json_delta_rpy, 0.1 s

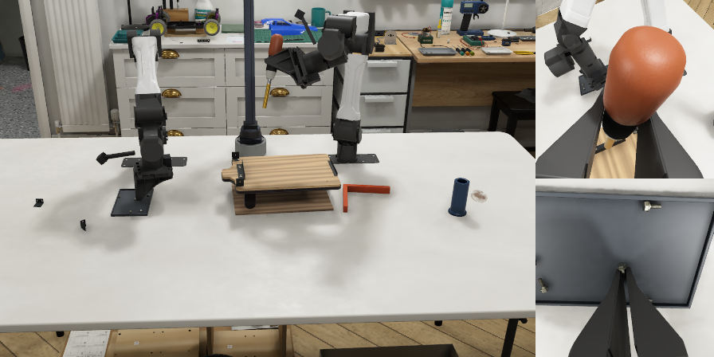R 314 -316 15, -1 -3 -100, -97 -23 1, 5. L 214 50 361, -14 -91 -38, -84 31 -44, 30. Camera 1876 -40 835, -90 5 -44, 5 100 0

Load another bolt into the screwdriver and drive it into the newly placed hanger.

{"right": {"grip": 0.00}, "left": {"grip": 0.26}}
